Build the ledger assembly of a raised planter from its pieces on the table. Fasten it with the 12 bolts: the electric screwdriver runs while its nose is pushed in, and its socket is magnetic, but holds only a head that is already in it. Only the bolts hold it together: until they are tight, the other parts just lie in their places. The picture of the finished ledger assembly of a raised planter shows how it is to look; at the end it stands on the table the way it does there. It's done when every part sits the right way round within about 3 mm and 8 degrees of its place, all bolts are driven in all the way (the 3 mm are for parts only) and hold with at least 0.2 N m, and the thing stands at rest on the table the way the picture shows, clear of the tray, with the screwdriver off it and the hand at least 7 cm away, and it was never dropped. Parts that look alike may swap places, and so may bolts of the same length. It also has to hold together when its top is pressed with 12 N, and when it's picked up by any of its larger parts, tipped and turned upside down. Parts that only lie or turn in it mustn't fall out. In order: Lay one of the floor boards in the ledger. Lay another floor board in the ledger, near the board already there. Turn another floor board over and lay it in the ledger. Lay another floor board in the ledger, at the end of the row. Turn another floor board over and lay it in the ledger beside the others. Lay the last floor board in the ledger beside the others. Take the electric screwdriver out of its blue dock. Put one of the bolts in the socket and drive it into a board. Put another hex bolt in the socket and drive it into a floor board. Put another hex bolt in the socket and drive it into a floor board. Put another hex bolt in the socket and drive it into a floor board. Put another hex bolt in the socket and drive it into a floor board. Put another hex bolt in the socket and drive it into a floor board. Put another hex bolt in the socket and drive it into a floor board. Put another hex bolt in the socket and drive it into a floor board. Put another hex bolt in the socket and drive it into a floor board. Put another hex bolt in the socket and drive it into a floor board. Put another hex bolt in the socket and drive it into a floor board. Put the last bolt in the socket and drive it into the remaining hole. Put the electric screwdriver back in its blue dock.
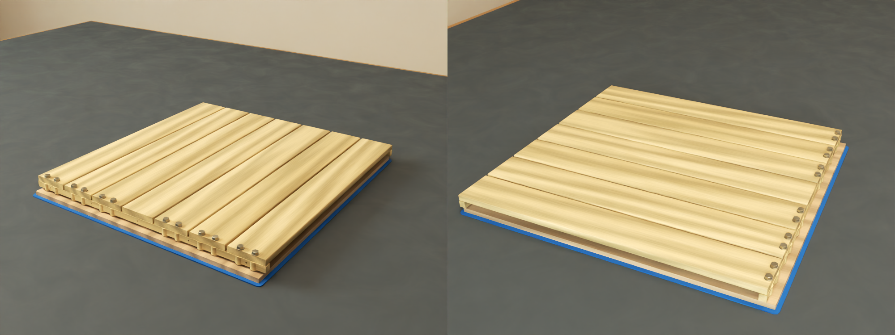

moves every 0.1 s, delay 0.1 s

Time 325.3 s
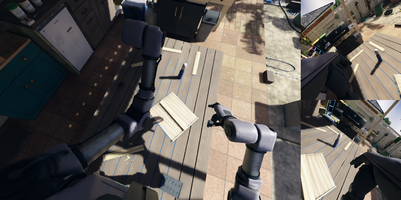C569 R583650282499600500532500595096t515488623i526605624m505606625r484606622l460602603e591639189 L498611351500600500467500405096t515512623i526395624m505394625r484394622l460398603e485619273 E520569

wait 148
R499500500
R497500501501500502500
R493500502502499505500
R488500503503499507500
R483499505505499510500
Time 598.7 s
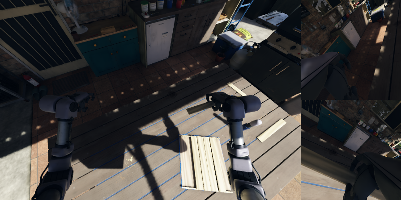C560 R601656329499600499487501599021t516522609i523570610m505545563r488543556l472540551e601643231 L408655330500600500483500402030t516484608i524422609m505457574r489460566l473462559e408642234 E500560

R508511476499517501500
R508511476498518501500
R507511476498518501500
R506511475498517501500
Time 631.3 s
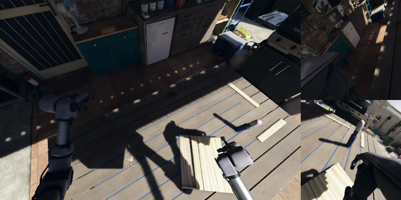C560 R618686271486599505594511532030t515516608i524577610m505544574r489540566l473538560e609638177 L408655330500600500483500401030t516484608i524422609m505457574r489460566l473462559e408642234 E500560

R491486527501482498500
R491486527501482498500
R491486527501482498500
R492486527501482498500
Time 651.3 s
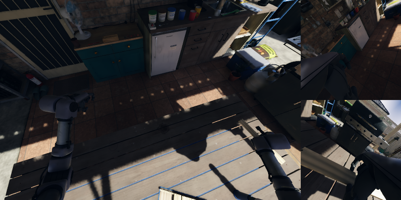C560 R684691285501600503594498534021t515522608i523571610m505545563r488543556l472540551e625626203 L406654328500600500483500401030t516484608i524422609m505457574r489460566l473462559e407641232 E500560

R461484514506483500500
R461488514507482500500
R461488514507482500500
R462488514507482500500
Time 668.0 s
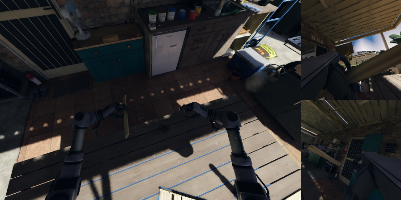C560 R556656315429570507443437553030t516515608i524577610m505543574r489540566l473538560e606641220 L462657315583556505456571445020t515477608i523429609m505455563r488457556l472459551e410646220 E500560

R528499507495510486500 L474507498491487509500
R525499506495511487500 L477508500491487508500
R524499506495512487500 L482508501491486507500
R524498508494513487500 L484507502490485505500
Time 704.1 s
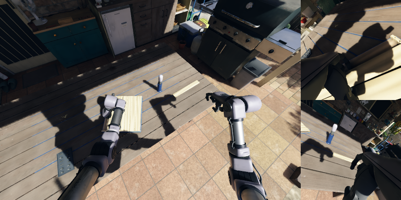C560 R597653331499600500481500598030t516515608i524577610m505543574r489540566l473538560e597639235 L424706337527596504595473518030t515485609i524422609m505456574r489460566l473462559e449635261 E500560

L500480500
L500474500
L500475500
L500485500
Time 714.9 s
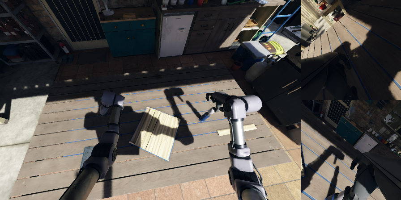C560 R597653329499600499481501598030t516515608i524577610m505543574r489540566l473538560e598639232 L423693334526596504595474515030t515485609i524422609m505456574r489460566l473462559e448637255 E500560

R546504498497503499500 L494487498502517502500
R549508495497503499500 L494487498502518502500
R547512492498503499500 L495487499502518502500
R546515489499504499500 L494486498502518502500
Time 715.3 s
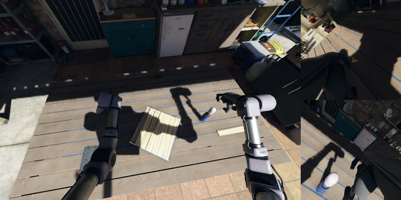C560 R618655327501600494486506599030t516515608i524577610m505543574r489540566l473538560e612629229 L420687333523597499596477486030t515485609i524422609m505456574r489460566l473462559e446641249 E500560

R544517486500504499500 L494487497502518502500
R542520484 L493487497502518502500
R541524480501502500500 L493486498503518502500
R539525479502503500500 L494486499503517502500
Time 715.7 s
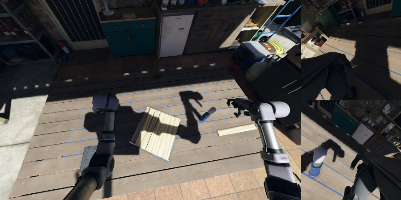C560 R635662322502600494490507599030t516515608i524577610m505543574r489540566l473538560e620623223 L417682332520598497591480463030t515485609i524422609m505456574r489460566l473462559e444644245 E500560

R537525479502503500500 L495487498502517502500
R537526479502503500500 L494486498502518502500
R536527479503503501500 L493486498502518502500
R535529478503502501500 L493486498502518502500
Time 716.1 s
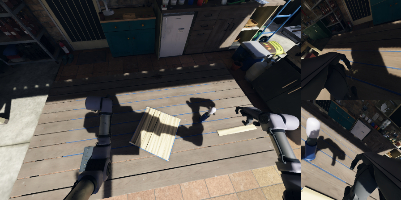C560 R654675312500600497495503600030t516515608i524577610m505543574r489540566l473538560e627617214 L414675331515599495575485436030t515485609i524422609m505456574r489460566l473462559e439646240 E500560

R532529479502502500500 L494486498502517501500
R524533484502502500500 L494486498502517501500
R513537491 L494486498502518502500
R504537496 L493486498502518502500
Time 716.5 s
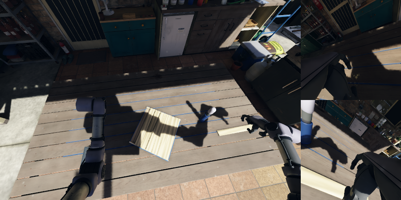C560 R666687304499600500498500600030t516515608i524577610m505543574r489540566l473538560e626618214 L412670331512599495559489420030t515485609i524422609m505456574r489460566l473462559e434647238 E500560

R500532499 L494487498502518502500
R499522500 L495487498502518501500
R500510500 L494487498503518501500
L493486498503517502500
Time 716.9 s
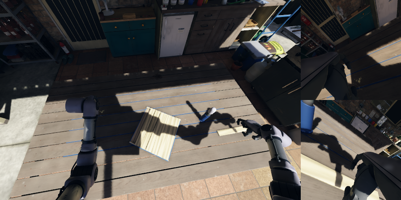C560 R667701303499600500498500600030t516515608i524577610m505543574r489540566l473538560e620623222 L409663330507600495531494405030t515485609i524422609m505456574r489460566l473462559e423646235 E500560

L494486497502518502500
L495486497502518501500
L494486497502517501500
L493486497502517502500
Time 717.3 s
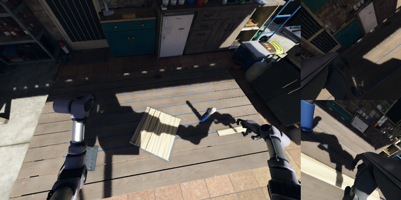C560 R667701303500600500498500600030t516515608i524577610m505543574r489540566l473538560e620623222 L406658329503600497508497400030t515485609i524422609m505456574r489460566l473462559e415644233 E500560

L493486498502517501500
L496490499502512500500
L498495500501505500500
L500500500500501500500
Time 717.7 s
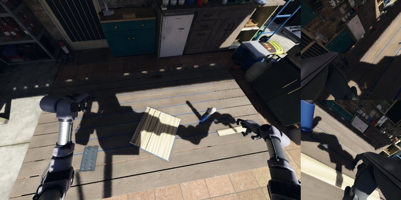C560 R667701303500600500498500600030t516515608i524577610m505543574r489540566l473538560e620623222 L404652328500600500484500401030t515485609i524422609m505456574r489460566l473462559e404639232 E500560

hold
hold
hold
hold
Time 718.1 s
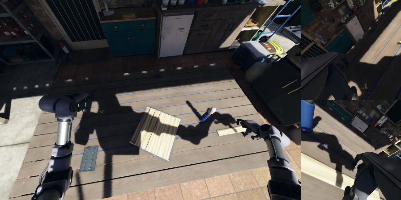C560 R667701303500600500498500600030t516515608i524577610m505543574r489540566l473538560e620623222 L404652328500600500483500401030t515485609i524422609m505456574r489460566l473462559e404639232 E500560

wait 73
R500501500
R501508500
R502515500500499500500
R501515500
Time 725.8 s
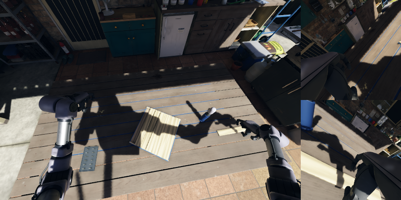C560 R667703303499600500498500600030t516515608i524577610m505543574r489540566l473538560e620624223 L404652328500600500483500401030t515485609i524422609m505456574r489460566l473462559e404639232 E500560

R500513500500499500500
R500508499
hold
hold
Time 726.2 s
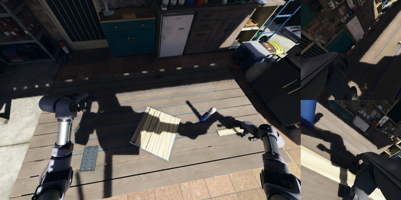C560 R667708303499600500497500600030t516515608i524577610m505543574r489540566l473538560e617624230 L404652328500600500483500401030t515485609i524422609m505456574r489460566l473462559e404639232 E500560

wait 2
R500501500
R500504500
R500505501
R500505501
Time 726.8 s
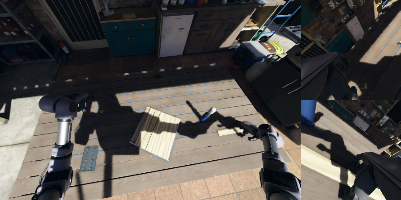C560 R667709303499600500497500600030t516515608i524577610m505543574r489540566l473538560e616623232 L404652328500600500483500401030t515485609i524422609m505456574r489460566l473462559e404639232 E500560

R500505501
R500506500
R499500499t499500500
Ri500501501
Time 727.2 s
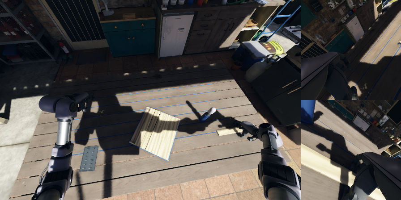C560 R673713309499600500496500600030t517515608i524577609m505543574r489540566l473538560e621624242 L409655331500600500484500401030t515485609i524422609m505456574r489460566l473462559e410642235 E500560

hold
hold
hold
hold
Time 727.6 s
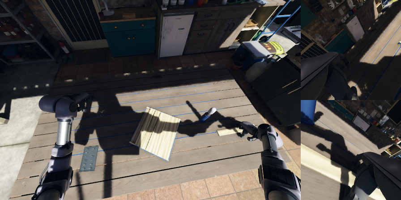C560 R667710304499600500497500600030t516515608i524577610m505543574r489540566l473538560e616623234 L404652328500600500483500401030t515485609i524422609m505456574r489460566l473462559e404639232 E500560

Rt500502500i500498500
hold
Rt500506499i499494498m500500498r500500498l500500498
R500501499t500510498i499491497m500500497r500500497
Rt500503500i500499500m500500501r500500501l500500501
Rt500499501i500501502m500500501r500500502l500500501
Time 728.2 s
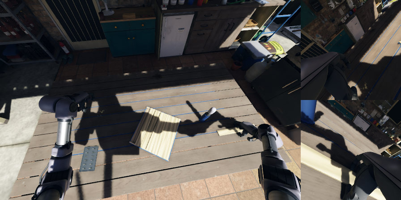C560 R667710303500600500497500600022t515521607i523571608m505543572r489540564l473538558e616623234 L404652328500600500483500401030t515485609i524422609m505456574r489460566l473462559e404639232 E500560

R500501501t501502500i500497500m500500501r500500501
Rt501507499i500492498m500500497r500500497l500500497
Rt500510498i499491497
Rt500508499i499494498m500500497r500500497
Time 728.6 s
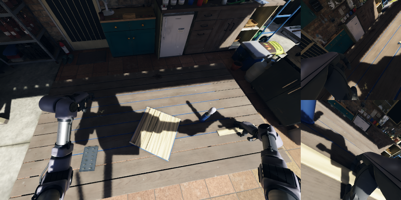C560 R668710303500600500497500600022t516521608i523570609m505543572r489540564l473538558e616622235 L404652328500600500483500401030t515485609i524422609m505456574r489460566l473462559e404639232 E500560

Rt500511498i499491497m500500497r500500497l500500498
Rt502518495i499485494m500500497l500500498
Rt502521493i499482492m500500497r500500497l500500498
R499501500t502522493i499481492m500500497r500501497l500500498
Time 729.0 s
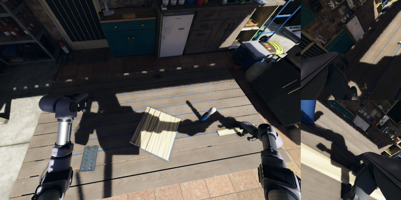C560 R668710303500600500497500600021t516521608i523570609m505543569r489540561l473538555e616622235 L404652328500600500483500401030t515485609i524422609m505456574r489460566l473462559e404639232 E500560

R499500500m500500497l500501498
Rm500500497r500501498l500501498
Rm500500497r500501498l500501498
Rm500501498
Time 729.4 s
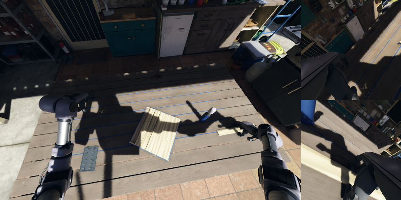C560 R668710303500600500497500600021t515521608i523570609m505543565r488541558l473539553e616623234 L404652328500600500483500401030t515485609i524422609m505456574r489460566l473462559e404639232 E500560

Rr500501499l500501499
Rm500501499r500501499l500501499
Rm500501499
Rl500501499
R500497500
R500489500
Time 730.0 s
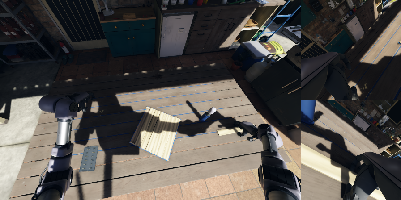C560 R668710303499600500497500600021t515522609i523570609m505545563r488543556l472540551e616623234 L404652328500600500483500401030t515485609i524422609m505456574r489460566l473462559e404639232 E500560

R501477499i498480490
R501464500
R500458501
R499461501t504521492
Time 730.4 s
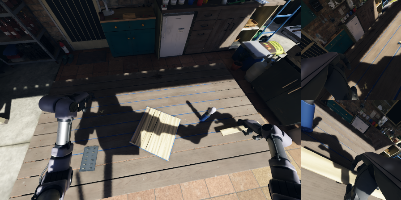C560 R668695304500600500497500600021t514522609i523570610m505545563r488543556l472540550e623621219 L404652328500600500483500401030t515485609i524422609m505456574r489460566l473462559e404639232 E500560

R499470500
R499486499
hold
R500500500
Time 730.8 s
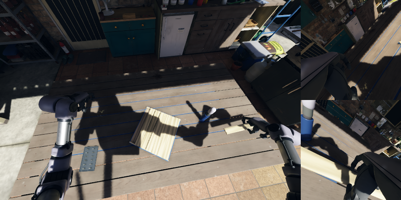C560 R667687303500600500497500600021t514522609i523570610m505545563r488543556l472540550e627617214 L404652328500600500483500401030t515485609i524422609m505456574r489460566l473462559e404639232 E500560

hold
hold
Rt505521492 B500504499
B500510497
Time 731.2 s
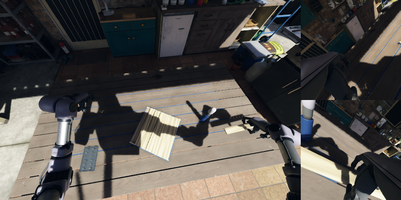C560 R668687303499600500497500600021t514522609i523570610m505545563r488543556l472540550e627617214 L404652328500600500483500401030t515485609i524422609m505456574r489460566l473462559e404639232 E500560

B500518495
B501526493
B501532491
B501539489
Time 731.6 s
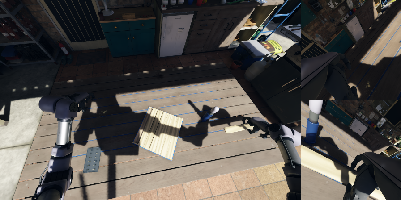C560 R665687305499600500497500600021t515522609i523570610m505545563r488543556l472540550e626617217 L402652332500600500483500402030t515485609i524422609m505456574r489460566l473462559e403639235 E500560

B501545488
B502550486
B502555485
B502560483
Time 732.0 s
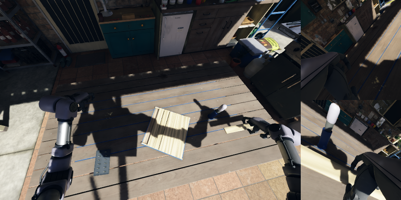C561 R664690302499600500497500600021t515522609i523570610m505545563r488543556l472540550e625620214 L400655328500600500483500401030t515485609i524422609m505456574r489460566l473462559e403642231 E500560

B502564482
B503566482
B503568481
B503569481
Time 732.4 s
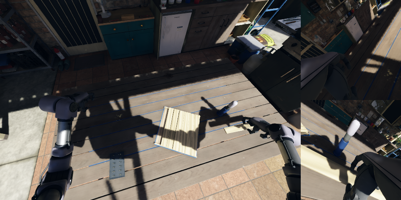C560 R664689305499600500498500600021t515522609i523570610m505545563r488543556l472540550e626619217 L400654332500600500482500402030t515485609i524422609m505456574r489460566l473462559e403641236 E500560

B502571480
B502571480
B503570481
B503566482
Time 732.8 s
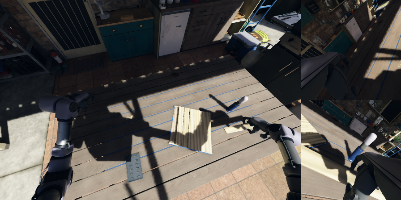C560 R661690304499600500498500600021t515522609i523570610m505545563r488543556l472540550e623619216 L397654331500600500482500402030t515485609i524422609m505456574r489460566l473462559e400641235 E500560

B502566482
B502561483
B502558483
B502553485
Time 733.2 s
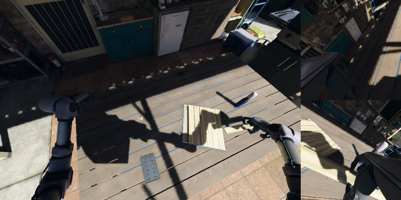C559 R664682307499600500498500600021t515522609i523570610m505545563r488543556l472540550e626612219 L401647334500600500482500402030t515485609i524422609m505456574r489460566l473462559e403634237 E500560

B502549487
B501542489
B501535490
B501529491
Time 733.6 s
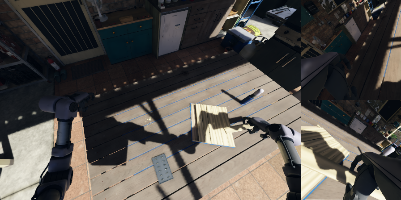C560 R666685304499600500498500600021t515522609i523570610m505545563r488543556l472540550e626614216 L402649333500600500482500402030t515485609i524422609m505456574r489460566l473462559e403636236 E500560

B501523493
B500515496
B500507499
R502499500
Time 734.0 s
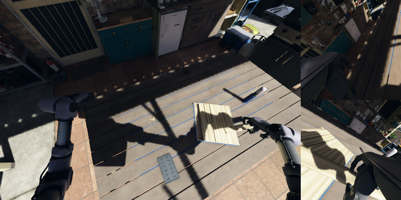C560 R668689306499600500498500600021t515522609i523570610m505545563r488543556l472540550e627618217 L404653333500600500482500402030t515485609i524422609m505456574r489460566l473462559e404640237 E500560

hold
hold
hold
hold
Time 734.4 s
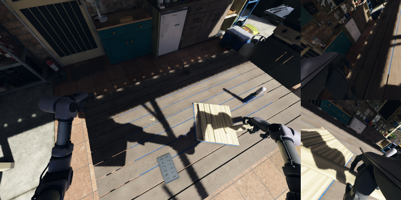C560 R668689306499600500498500600021t515522609i523570610m505545563r488543556l472540550e627618217 L404653333500600500482500402030t515485609i524422609m505456574r489460566l473462559e404641237 E500560

hold
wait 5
R495500501500504500500
R486500503501511499500
R477501504501515498500
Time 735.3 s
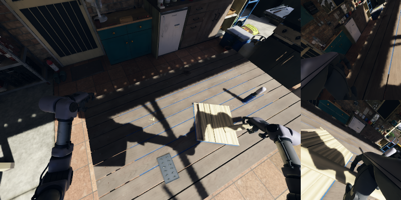C560 R667689306500600500502500600021t515522609i523570610m505545563r488543556l472540550e626619216 L405653333500600500482500402030t515485609i524422609m505456574r489460566l473462559e404641237 E500560

R474500505502517498500
R474499506502518499500
R475499506502518499500
R475500506502518498500
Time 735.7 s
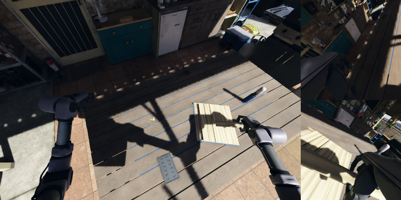C560 R656688309502600502528497596021t515522609i523570610m505545563r488543556l472540550e623624209 L405653333500600500482500402030t515485609i524422609m505456574r489460566l473462559e404640237 E500560

R475501505502518498500
R476500506502518498500
R476500506502518498500
R476500507502518498500
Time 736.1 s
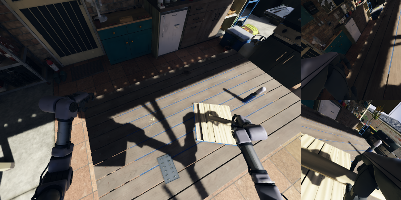C560 R645689311506600504553494585021t515522609i523570610m505545563r488543556l472540550e613635208 L404653333500600500482500402030t515485609i524422609m505456574r489460566l473462559e404641237 E500560

R475500507502518498500
R475500507502517498500
R475500506501517498500
R475500506501517498500t505522491
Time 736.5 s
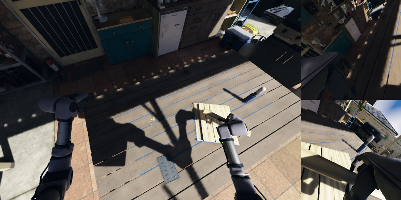C560 R633689314510599504576489565021t515522609i523570610m505545563r488543556l472540550e594647215 L404653333500600500482500402030t515485609i524422609m505456574r489460566l473462559e404641237 E500560

R475499507502518498500
R475499507501518498500
R475499506501517499500
R476499505501517499500
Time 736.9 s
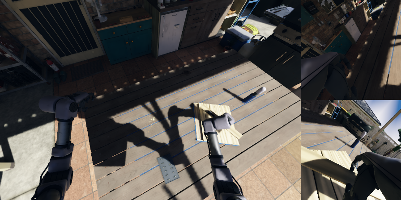C560 R623688317513599504589486544021t516522609i523570610m505545563r488543556l472540550e582651223 L404653333500600500482500402030t515485609i524422609m505456574r489460566l473462559e404641237 E500560

R477500505501517498500
R476500506502518498500
R476500506502518498500
R477500506501518498500
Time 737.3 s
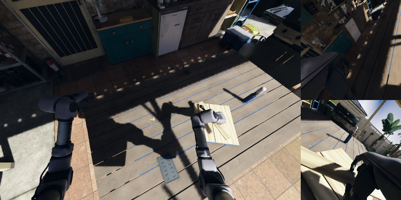C560 R612688319517599502597483515021t516522609i523570610m505545563r488543556l472540550e565652234 L404653333500600500482500402030t515485609i524422609m505456574r489460566l473462559e404641237 E500560

R476500506501518499500
R476501507502517499500
R476503507502517498500
R477508506501517498500t503521491
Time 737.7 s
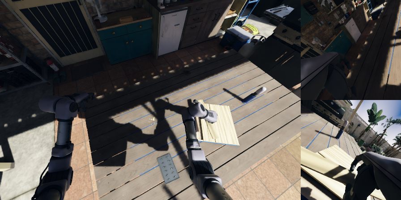C560 R603688322519598500598481492021t516522609i523570610m505545563r488543556l472540550e557649242 L404653333500600500482500402030t515485609i524422609m505456574r489460566l473462559e404641237 E500560

R480515505501515499500
R487522503501510500500
R494527501500504500500
R499522500
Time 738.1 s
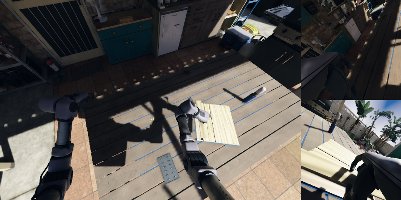C560 R595697324521598497594479473021t515522609i523570610m505545563r488543556l472540550e551644252 L405653333500600500482500402030t515485609i524422609m505456574r489460566l473462559e404641237 E500560

R500509500
hold
R500500500
hold
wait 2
